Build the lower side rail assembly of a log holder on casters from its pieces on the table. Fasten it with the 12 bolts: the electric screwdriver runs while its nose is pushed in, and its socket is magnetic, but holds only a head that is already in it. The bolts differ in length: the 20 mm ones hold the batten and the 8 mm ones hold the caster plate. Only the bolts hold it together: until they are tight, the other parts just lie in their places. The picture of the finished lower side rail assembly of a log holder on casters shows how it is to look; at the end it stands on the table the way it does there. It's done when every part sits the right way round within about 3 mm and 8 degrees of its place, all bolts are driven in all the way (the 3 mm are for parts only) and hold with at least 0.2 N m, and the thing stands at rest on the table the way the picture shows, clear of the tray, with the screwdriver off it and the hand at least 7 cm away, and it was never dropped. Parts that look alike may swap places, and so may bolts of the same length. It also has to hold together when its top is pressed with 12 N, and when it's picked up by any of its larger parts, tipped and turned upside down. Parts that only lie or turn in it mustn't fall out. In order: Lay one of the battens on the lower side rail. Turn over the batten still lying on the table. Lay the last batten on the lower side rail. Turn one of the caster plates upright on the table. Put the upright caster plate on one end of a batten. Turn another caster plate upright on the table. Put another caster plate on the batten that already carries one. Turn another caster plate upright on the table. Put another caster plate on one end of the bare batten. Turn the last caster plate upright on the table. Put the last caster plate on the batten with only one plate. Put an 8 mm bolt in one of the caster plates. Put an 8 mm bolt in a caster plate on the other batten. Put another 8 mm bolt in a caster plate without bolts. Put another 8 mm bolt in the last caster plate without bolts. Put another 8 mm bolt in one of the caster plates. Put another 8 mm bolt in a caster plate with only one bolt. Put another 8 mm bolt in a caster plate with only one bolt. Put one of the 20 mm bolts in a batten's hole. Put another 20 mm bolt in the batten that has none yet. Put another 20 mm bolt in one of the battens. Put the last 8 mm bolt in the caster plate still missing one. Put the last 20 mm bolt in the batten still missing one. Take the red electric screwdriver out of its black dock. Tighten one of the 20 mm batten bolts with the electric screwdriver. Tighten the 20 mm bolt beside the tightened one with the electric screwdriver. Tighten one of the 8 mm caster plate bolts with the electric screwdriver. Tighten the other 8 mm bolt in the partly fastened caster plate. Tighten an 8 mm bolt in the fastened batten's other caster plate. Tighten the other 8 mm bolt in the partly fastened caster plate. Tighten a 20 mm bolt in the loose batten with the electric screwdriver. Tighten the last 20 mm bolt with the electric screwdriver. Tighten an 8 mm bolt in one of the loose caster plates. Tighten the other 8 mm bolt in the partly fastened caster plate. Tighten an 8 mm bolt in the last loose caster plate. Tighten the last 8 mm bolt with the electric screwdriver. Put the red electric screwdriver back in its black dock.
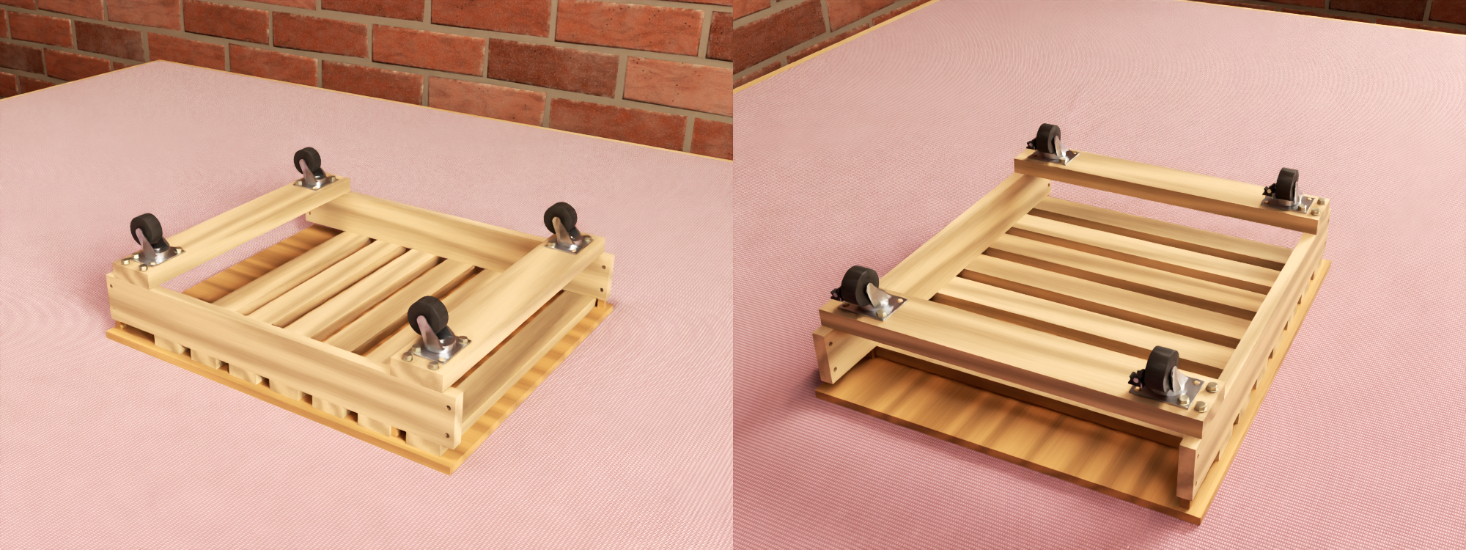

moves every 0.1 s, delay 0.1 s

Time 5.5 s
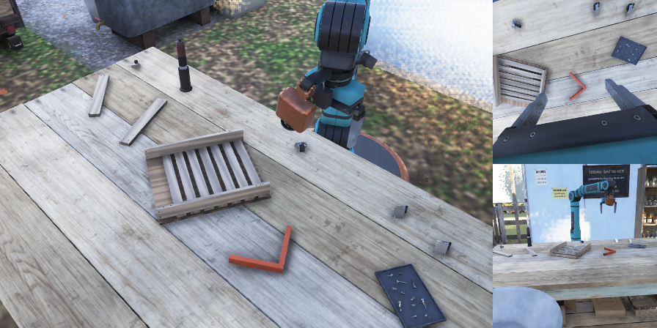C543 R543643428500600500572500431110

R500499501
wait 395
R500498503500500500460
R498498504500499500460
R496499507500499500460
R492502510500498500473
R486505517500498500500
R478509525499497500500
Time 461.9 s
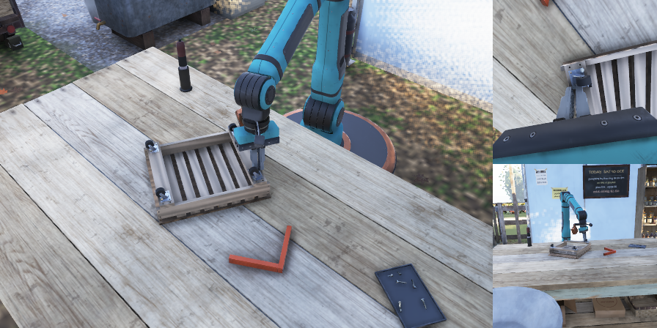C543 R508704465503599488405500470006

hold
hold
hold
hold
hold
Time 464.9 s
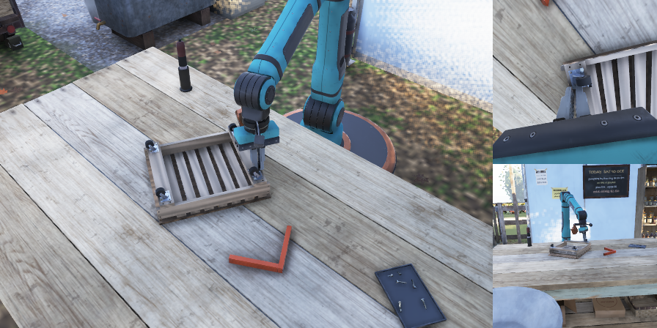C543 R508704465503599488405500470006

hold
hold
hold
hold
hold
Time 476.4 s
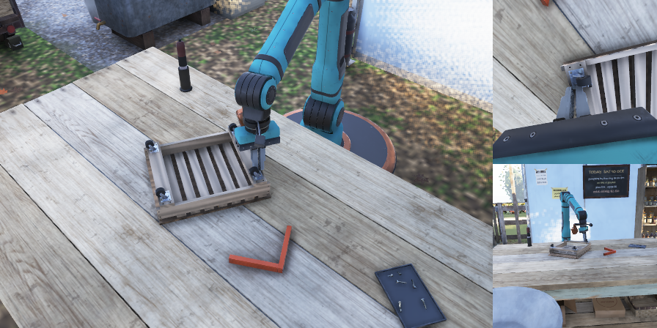C543 R508704465503599488405499470006

hold
hold
hold
hold
hold
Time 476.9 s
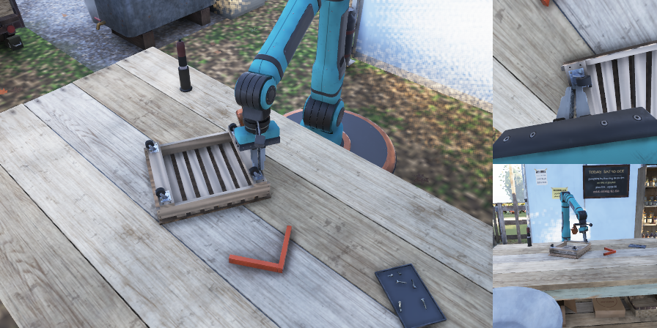C543 R508704465503599488405499470006

hold
hold
hold
hold
hold
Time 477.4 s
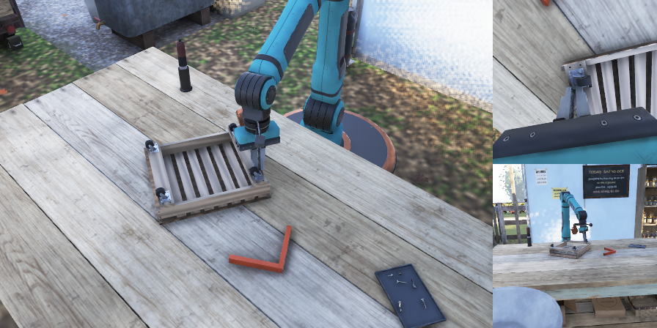C543 R508704465503599488405499470006

hold
hold
hold
hold
hold
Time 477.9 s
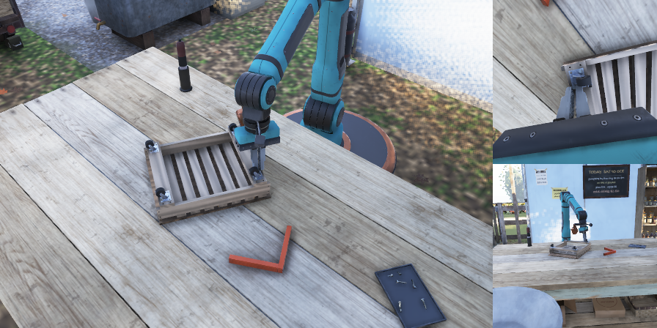C543 R508704465503599488405499470006

hold
hold
R501500501
R501499501
hold
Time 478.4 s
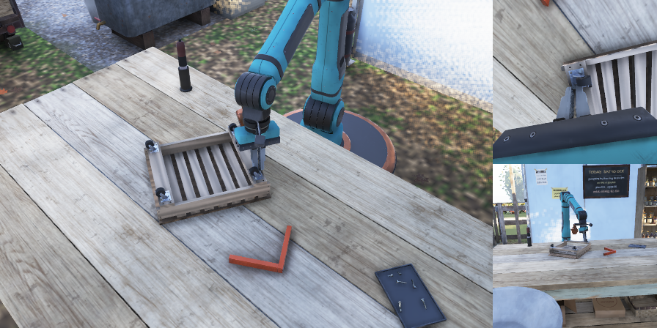C543 R508704465503599488405500470006

hold
R502500502
R501501502
hold
hold
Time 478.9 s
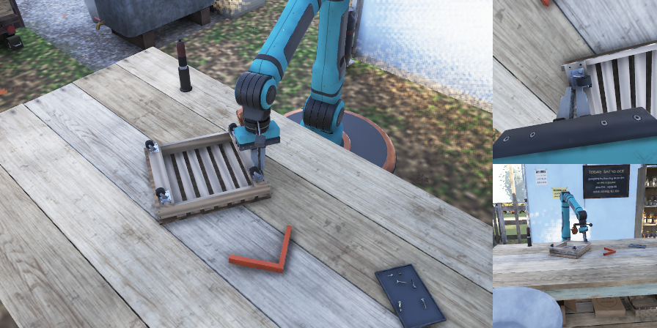C543 R508704465503599488405499470006

hold
hold
hold
hold
hold
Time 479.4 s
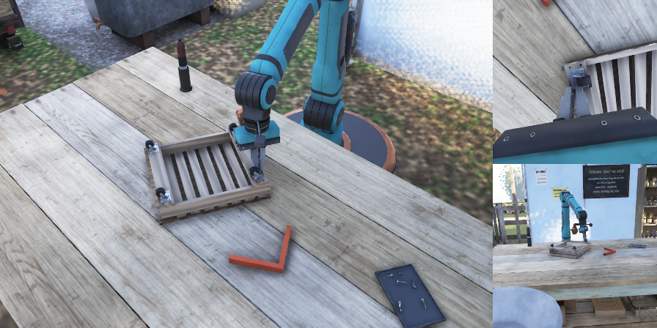C543 R508704465503599488405499470006

hold
hold
hold
hold
hold
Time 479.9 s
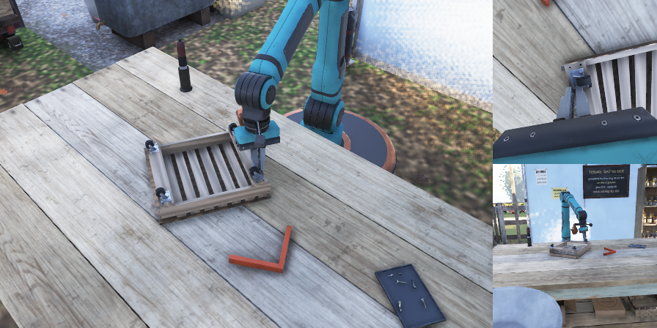C543 R508704465503599488405499470006

hold
hold
hold
hold
hold
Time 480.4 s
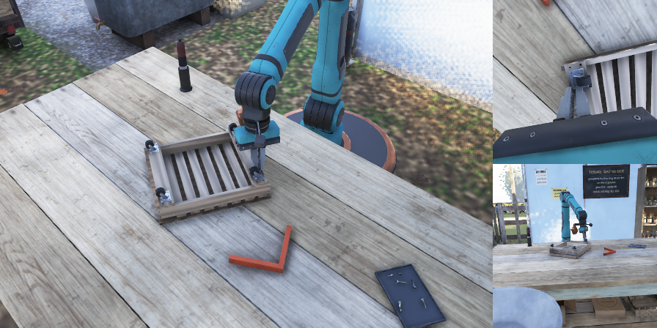C543 R508704465503599488405499470006

hold
hold
R501500501
R501500502
R501499502
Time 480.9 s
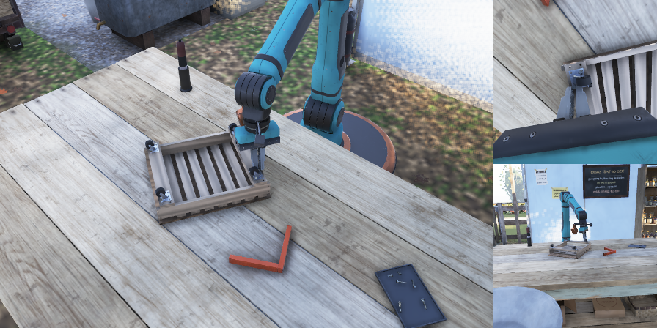C543 R508704465503599488405500470006

hold
R501500502
hold
R501501502
hold
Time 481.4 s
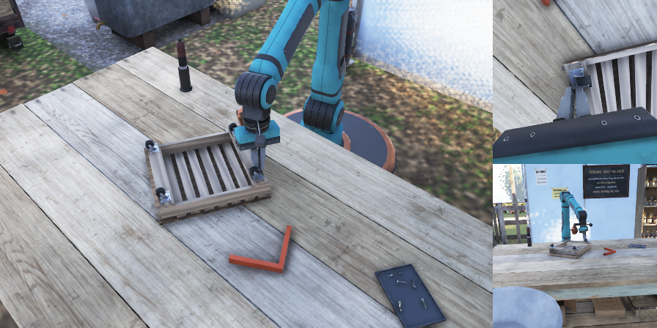C543 R509704466503599488405499470006

hold
hold
hold
hold
hold
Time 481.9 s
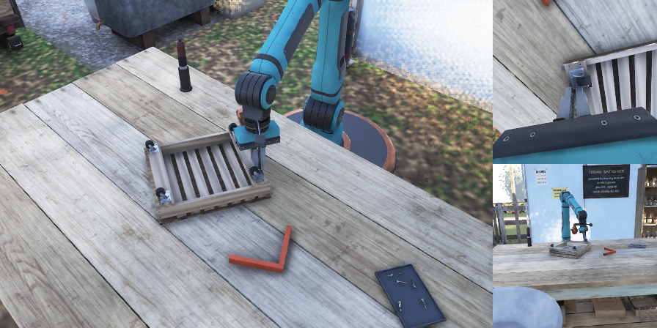C543 R509704466503599488405499470006

hold
hold
hold
hold
hold
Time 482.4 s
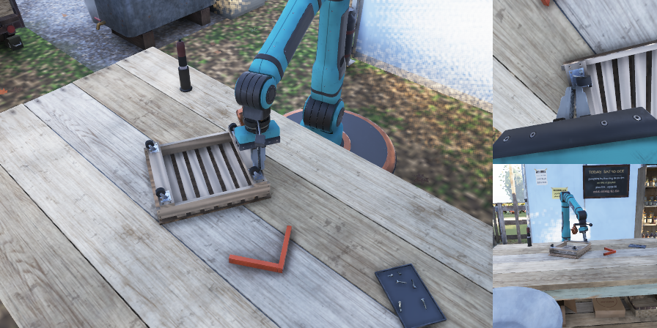C543 R509704466503599488405499470006

hold
hold
hold
hold
hold
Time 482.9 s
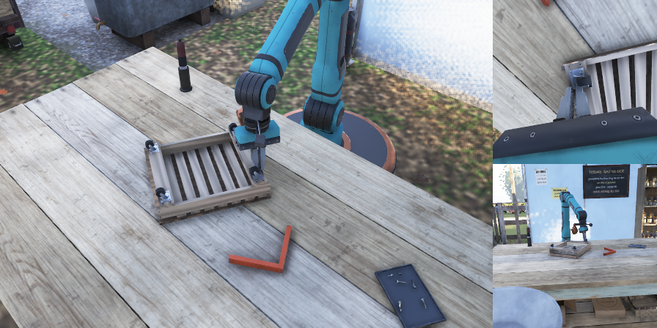C543 R509704466503599488405499470006

hold
hold
hold
hold
hold
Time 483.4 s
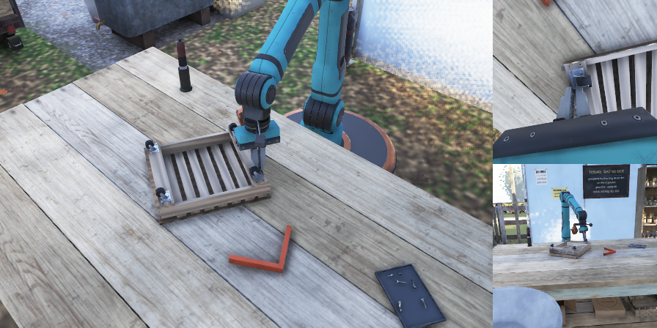C543 R509704466503599488405499470006

R501499502
R500497502
R500492503
R500487503501500500500
R503484506503499502500
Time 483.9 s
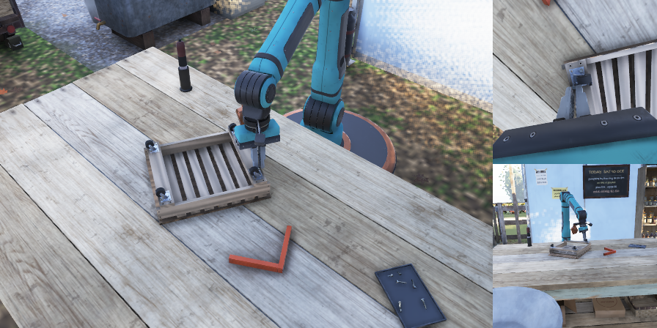C543 R509702466504599489405500470006

R506485510506497504500
R512496517511494507500
R518509522516491510500
R522518526522489514500
R524519527525487516500
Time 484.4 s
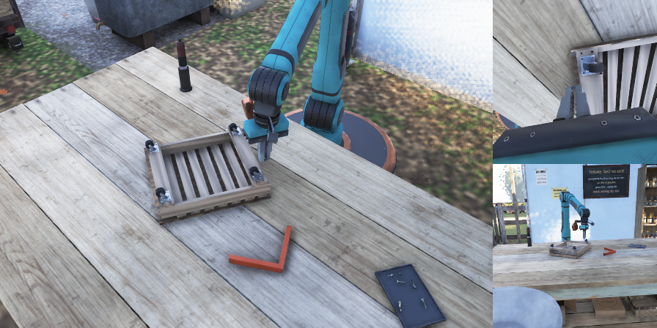C543 R514702474492599508409495459006

R524518528527487517500
R523519528527487517500
R522519526527487517500
R520519524527486516500
R516517519525487515500
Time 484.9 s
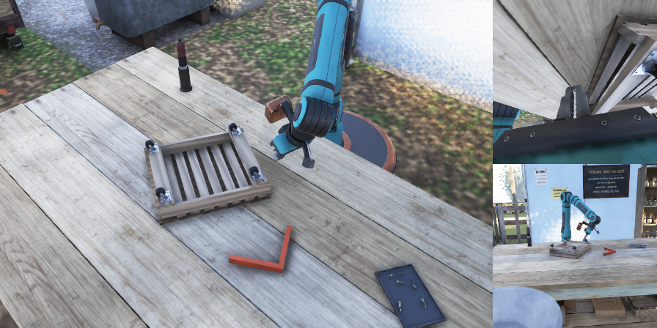C543 R525711485461582542421494439006

R511516514522489514500
R506513508517492511500
R503511505512494508500
R501507502507497504500
R501506502
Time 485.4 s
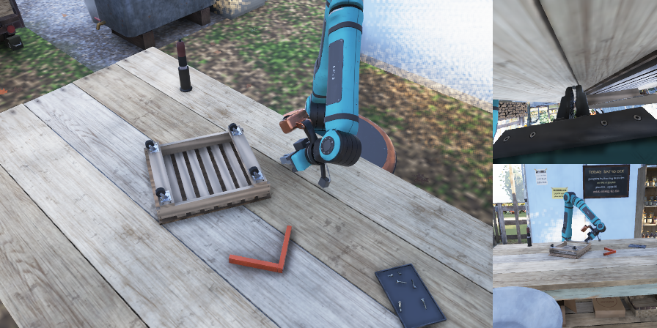C543 R528717489443562555431500428006

R500504502
R500503502
R500502501
hold
R500500501
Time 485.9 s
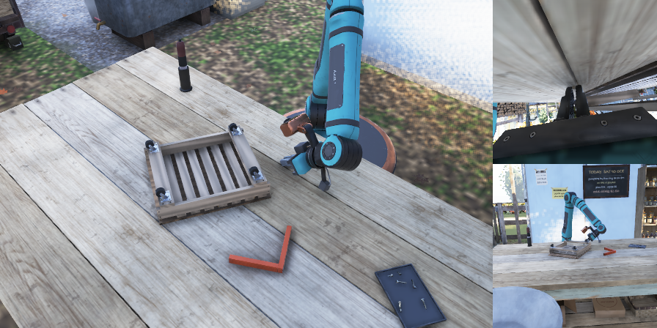C543 R528719489443561555431500428006

hold
hold
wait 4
R500499501500500500514
R500499501500500500508
hold
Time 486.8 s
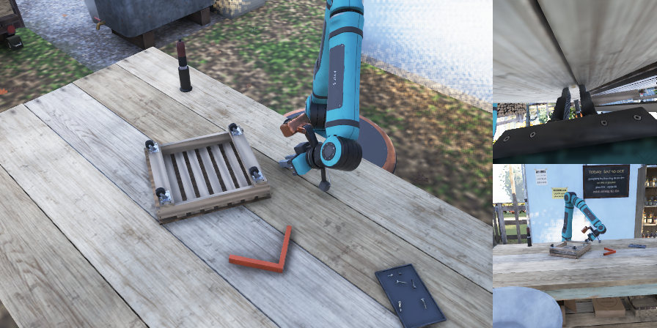C543 R528719489443561555430501428020

hold
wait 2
R500498502500500500504
hold
hold
R500499501
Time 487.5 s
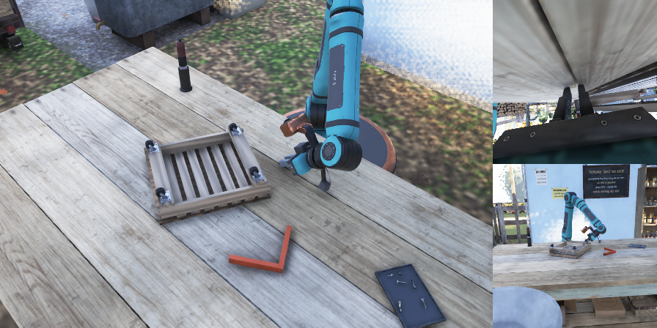C543 R528719489443561555431501428014

hold
R500497501
R500495501499500500505
R500492501
R500490501500500500497
R500488501
R500488501
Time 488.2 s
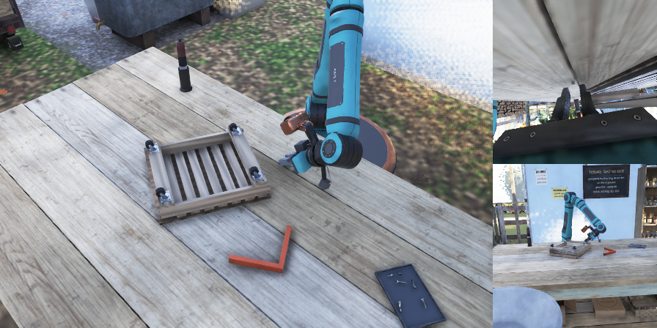C543 R528716489443561555431501428016

hold
hold
hold
hold
hold
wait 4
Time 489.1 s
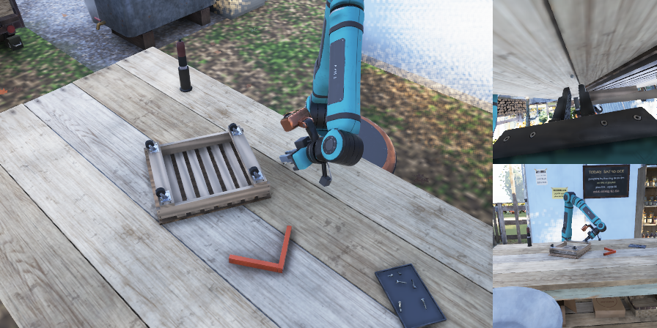C543 R528714489443561555431501428016

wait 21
R500497501
R500495501499500500524
R500492501497499497500
R500491501493499493500
R500490502488500487500
R500490501482500482500
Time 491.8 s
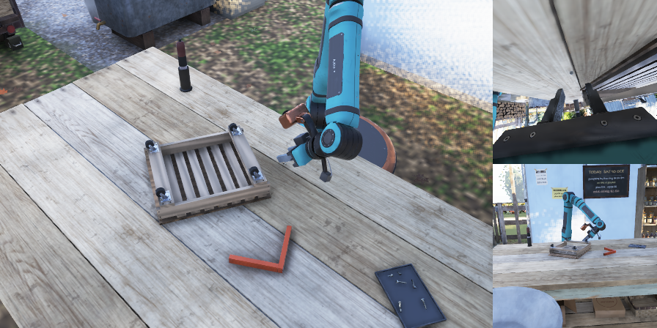C543 R528712489448569550431501428040

R501490500477500477500
R502490499474500473500
R502491499475500473500
R502492499477500475500
R502496499481500481500
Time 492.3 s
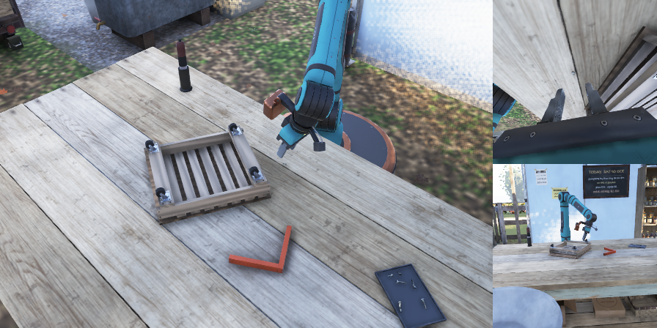C543 R529708489482596519431501428040

R501499500486500487500
R501501500492500493500
hold
hold
hold
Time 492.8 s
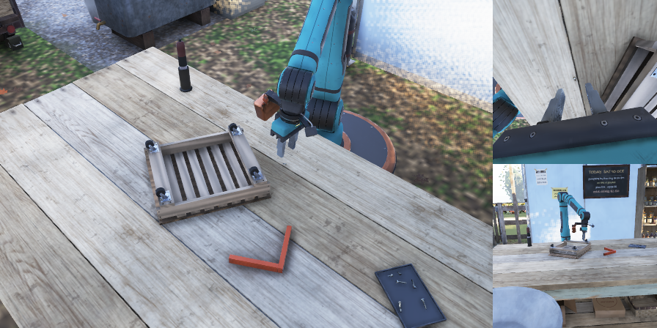C543 R529708488493600506431500428040

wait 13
R500498501501500501471
R500496501503500503500
R500495501507500507500
R498495502511500512500
R497499503515500516500
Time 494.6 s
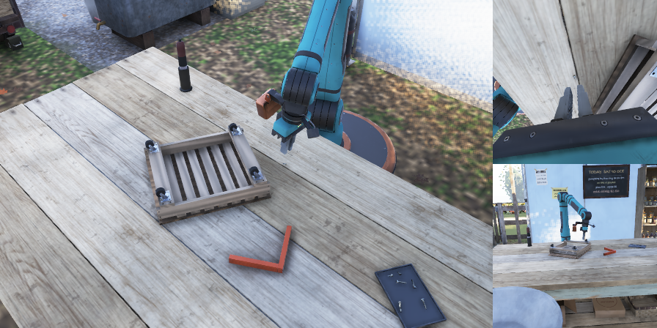C543 R529707489486598514431500428011

R498504503518500520500
R499508502521500522500
R500510501522500523500
R500511500521500523500
R500511501519499521500
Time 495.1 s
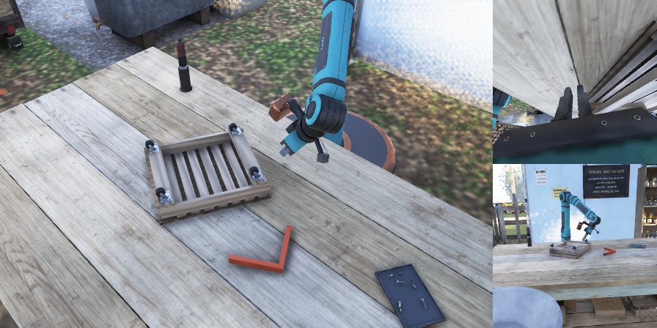C543 R528711489456579543431500428011

R500511501517499518500
R500509501513500513500
R500508501508500509500
R500506502
R499504502
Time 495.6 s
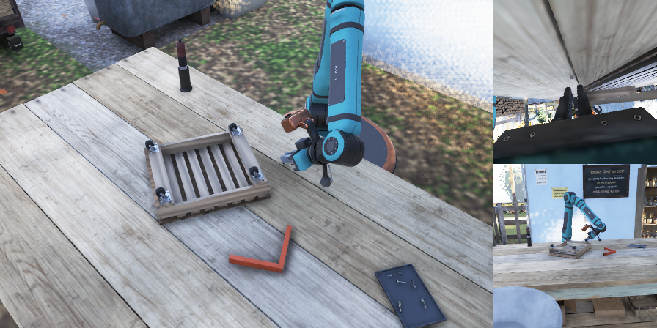C543 R528715489441559555432500427011

hold
R500500501
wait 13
R500500501
R500502501
R500504501
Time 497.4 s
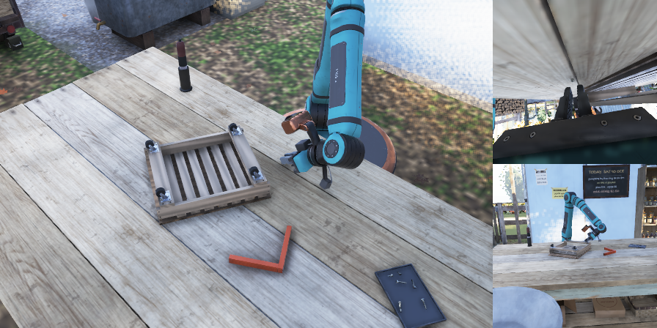C543 R528716489441559555432500427011

R500505501
R500504501
R500503501
R500502501
hold
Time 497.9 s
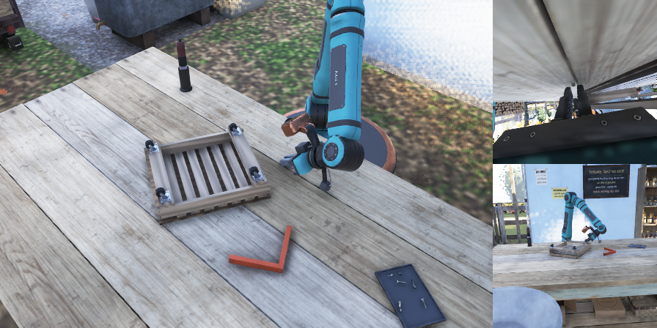C543 R528719489441559555432500427011

R500501501
hold
hold
hold
R500499501
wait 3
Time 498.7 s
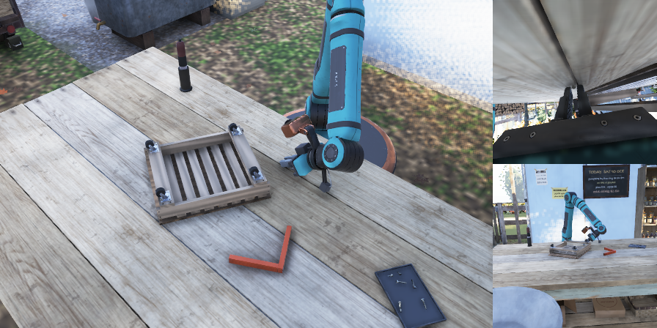C543 R528719489441559555432500427011

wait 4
R500499501501500500497
hold
R500499501500500500497
hold
hold
hold
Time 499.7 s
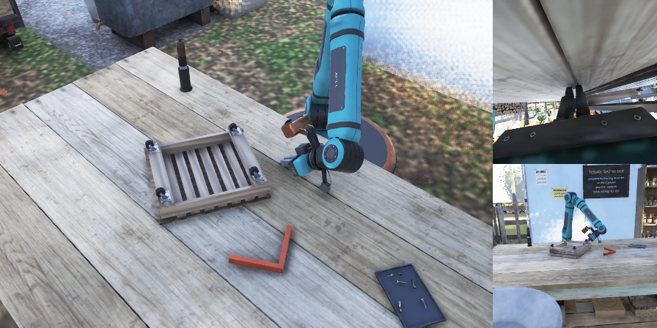C543 R528719489441559555432500427006

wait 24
R500497501
R500493502
R499488502497501497500
R499482502493501494500
R498475503487502490500
R497470504482503486500
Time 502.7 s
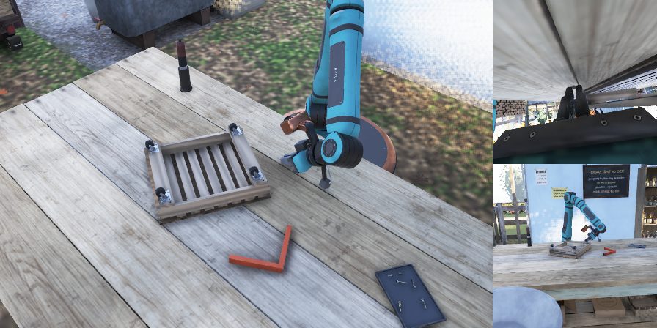C543 R528715489445565553431500428006

R496467504479503483500
R495466504478504482500
R495466504479505483500
R495466504481505485500
R494467505483505487500
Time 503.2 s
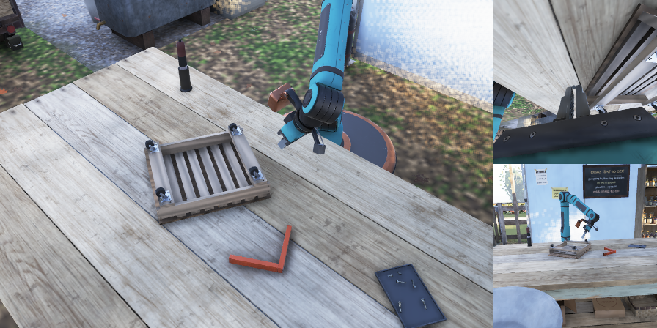C543 R526701491468590530425496433006

R494468507485505488500
R492468508488506490500
R490469509490506492500
R485474512492506494500
R481480516494506495500
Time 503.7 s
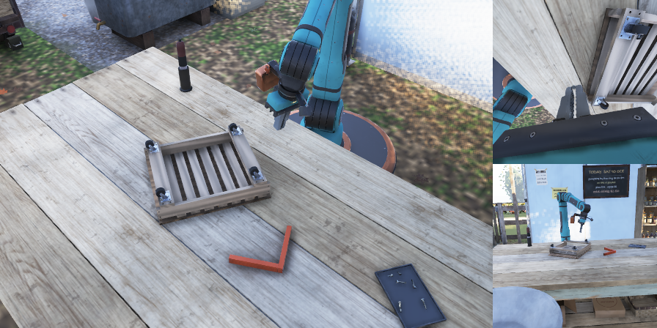C543 R522686494485598512419495441006

R478487519495506496500
R476493520496506497500
R475497520497505498500
R474498520497505499500
R474499520498506500500
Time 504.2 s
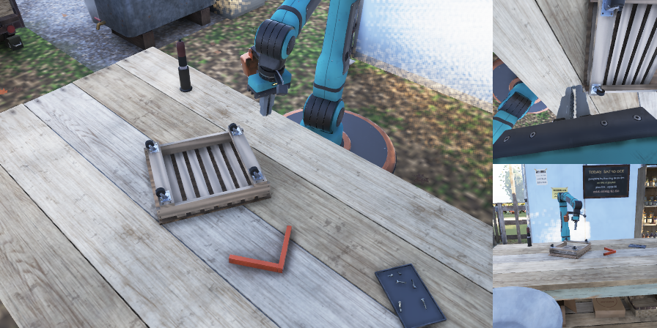C543 R511682502492600506414496449006

R475500521498506500500
R475501521497506500500
R475503521496506499500
R476509519495506499500
R479515516495506498500
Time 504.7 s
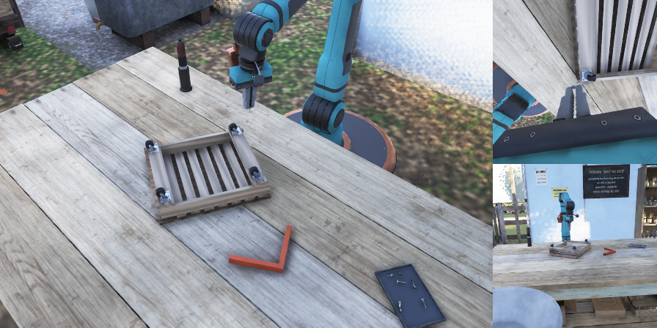C543 R500683511494600501409495458006

R483522513494506497500
R487526510492506495500
R491526507491505494500
R494525505491504494500
R497520502493503495500
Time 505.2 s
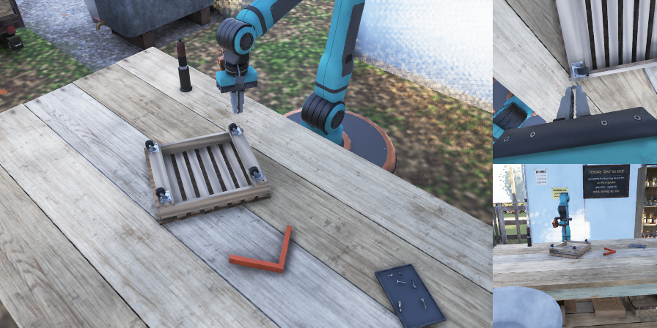C543 R493694516501599490406498467006

R499515499495503496500
R501510498
R502507498
R502505499
R501503499
